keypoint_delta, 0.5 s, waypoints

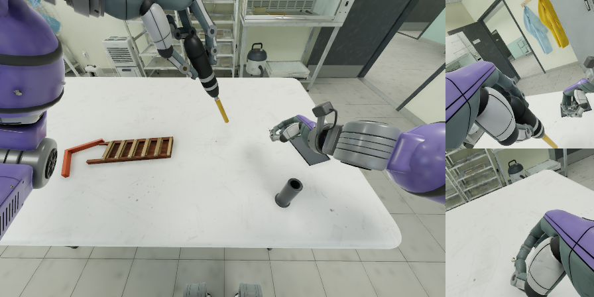R 143 312 319, -69 65 32, 51 11 85, 0, tips 18 38 106, 19 51 108, 7 43 69, -10 41 62. L -37 100 277, 39 90 19, -73 43 -54, 22, tips 15 -25 124, 24 -62 125, 7 -61 126, -10 -43 56. Base. Head 0 50. Camera 1236, 0 77 64, 100 0 0

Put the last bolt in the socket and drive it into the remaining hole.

R449492510471474466458467471t500502499i500497498m500500500r500500499 L500499500510494508489507492t502477493i498508498m499512494r500500500 B500500500
